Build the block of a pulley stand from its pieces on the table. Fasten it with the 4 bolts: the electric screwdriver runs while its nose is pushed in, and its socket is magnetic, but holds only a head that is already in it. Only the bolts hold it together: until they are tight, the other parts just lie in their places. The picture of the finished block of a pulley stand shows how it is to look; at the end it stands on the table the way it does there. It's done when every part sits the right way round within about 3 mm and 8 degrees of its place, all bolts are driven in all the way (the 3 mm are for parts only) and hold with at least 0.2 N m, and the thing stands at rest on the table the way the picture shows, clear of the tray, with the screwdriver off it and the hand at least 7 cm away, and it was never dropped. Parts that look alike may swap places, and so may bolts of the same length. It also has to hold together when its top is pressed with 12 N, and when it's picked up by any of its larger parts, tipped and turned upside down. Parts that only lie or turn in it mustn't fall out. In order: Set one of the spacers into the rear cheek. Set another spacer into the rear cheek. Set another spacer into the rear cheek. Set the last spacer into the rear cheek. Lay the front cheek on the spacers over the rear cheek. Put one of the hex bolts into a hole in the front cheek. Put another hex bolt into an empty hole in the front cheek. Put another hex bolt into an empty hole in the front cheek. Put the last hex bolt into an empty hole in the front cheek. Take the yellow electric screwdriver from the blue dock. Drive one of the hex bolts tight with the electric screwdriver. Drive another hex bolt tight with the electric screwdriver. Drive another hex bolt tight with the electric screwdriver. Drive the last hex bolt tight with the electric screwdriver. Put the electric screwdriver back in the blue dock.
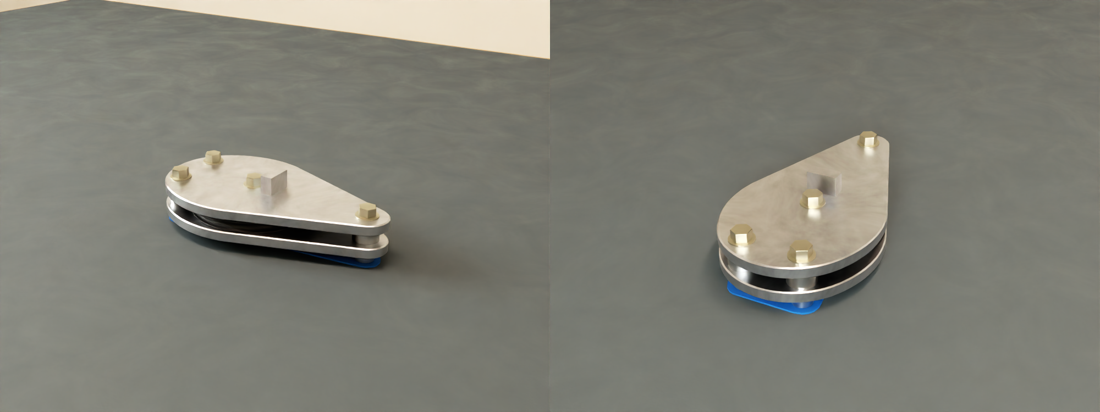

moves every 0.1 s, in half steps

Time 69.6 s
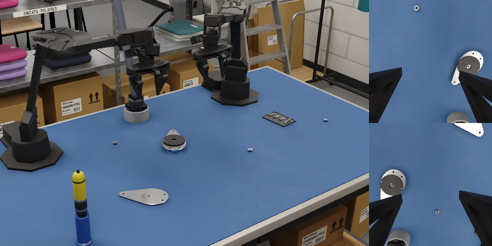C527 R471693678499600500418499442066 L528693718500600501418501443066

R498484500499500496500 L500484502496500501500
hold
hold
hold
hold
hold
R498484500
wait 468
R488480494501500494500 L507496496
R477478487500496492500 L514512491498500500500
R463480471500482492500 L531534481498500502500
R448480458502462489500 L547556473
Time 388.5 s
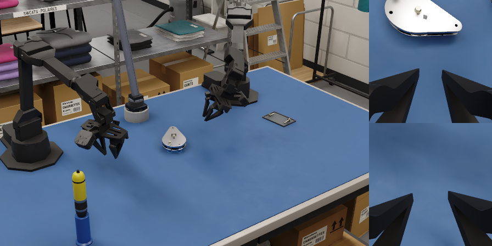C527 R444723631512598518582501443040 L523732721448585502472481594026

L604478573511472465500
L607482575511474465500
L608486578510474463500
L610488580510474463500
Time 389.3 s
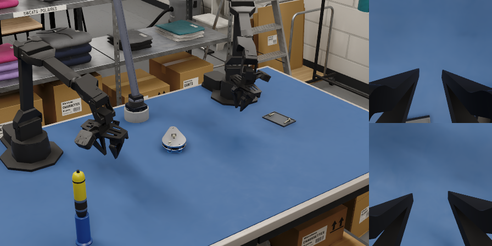C527 R444723631512598518582501443040 L554734744481598507441483579026

L616496587507476466500
L617504585505478468500
L616516581506480470500
L607534575506482474500
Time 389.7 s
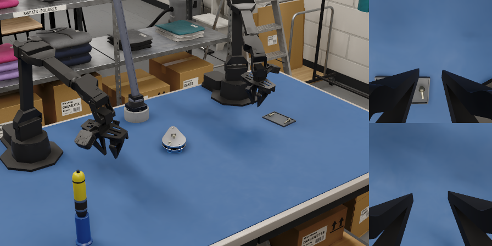C527 R444723631512598518582501443040 L574736759498599514428489569026

L588548564505484476500
L564552547504486481500
L540550530503490485500
L522546516
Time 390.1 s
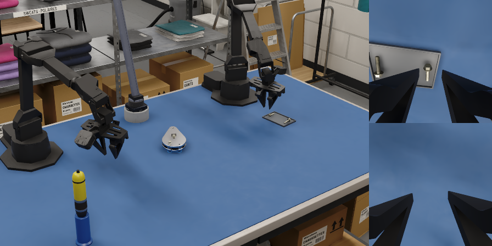C527 R444723631512598518582501443040 L585743767507598517423495563026

L512536508
hold
L504512501
hold
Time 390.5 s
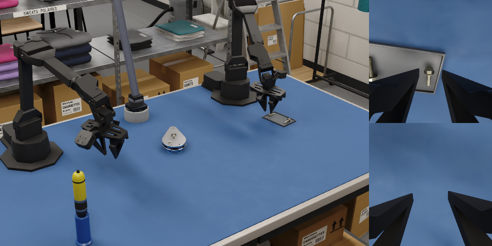C527 R444723631512598518582501443040 L587748768510598518422496562026

hold
hold
hold
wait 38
L502500500500498500493
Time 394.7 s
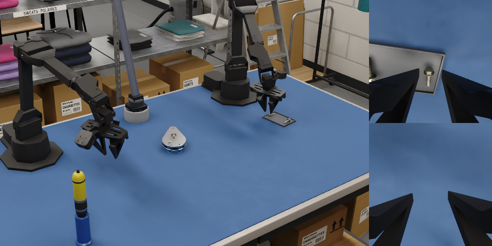C527 R444723631512598518582501443040 L587749768510598518422496562026

L502504500
L502512500
L502516500
L504518499
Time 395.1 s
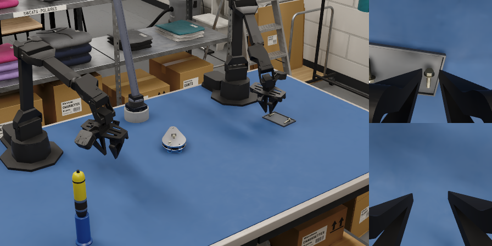C527 R444723631512598518582501443040 L587750768509598518422496562019

L504518499
L502518500500500498500
L502518500
hold
